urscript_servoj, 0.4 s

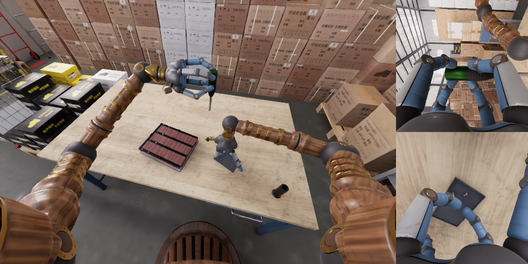R joints 48 65 -104 110 62 -86 117, 587 -159 44, 0 0 -100, 62 -78 0, 9, tips 0 -15 163, 146 0 158, 0 14 163, -143 0 160. L joints 40 57 -62 103 129 -60 -7, 636 -53 530, -17 -98 -1, -72 13 -68, 38, tips 0 30 176, 30 2 177, -1 -28 176, -28 -2 176. Torso joints 355. Base. Head 0 50. Camera 115 0 835, 64 0 -77, 0 -100 0
servoj([0.8447, 1.1387, -1.8155, 1.9113, 1.0798, -1.5044, 2.0374]) # right
rq_move(243) # right
set_thumb([0.000, -0.015, 0.163]) # right
set_index([0.146, 0.000, 0.158]) # right
set_middle([0.000, 0.014, 0.163]) # right
set_ring([-0.143, 0.000, 0.160]) # right
servoj([0.7060, 0.9989, -1.0834, 1.8002, 2.2460, -1.0453, -0.1234]) # left
rq_move(205) # left
set_thumb([0.000, 0.030, 0.176]) # left
set_index([0.030, 0.002, 0.177]) # left
set_middle([-0.001, -0.028, 0.176]) # left
set_ring([-0.028, -0.002, 0.176]) # left
set_torso([0.355])
set_base([0.000, 0.000, 0.0000])
set_head([0.0006, 0.8736])

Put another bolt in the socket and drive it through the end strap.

servoj([0.8314, 1.1221, -1.8250, 1.8768, 1.0646, -1.4869, 2.0608]) # right
rq_move(242) # right
set_middle([0.000, 0.015, 0.163]) # right
set_ring([-0.147, 0.000, 0.156]) # right
servoj([0.7051, 0.9994, -1.0821, 1.7991, 2.2482, -1.0456, -0.1233]) # left
rq_move(224) # left
set_thumb([-0.003, 0.009, 0.164]) # left
set_index([0.000, -0.018, 0.158]) # left
set_middle([0.018, 0.003, 0.156]) # left
set_ring([0.002, 0.017, 0.157]) # left
set_base([0.000, 0.000, -0.0004])
set_head([-0.0022, 0.8755])
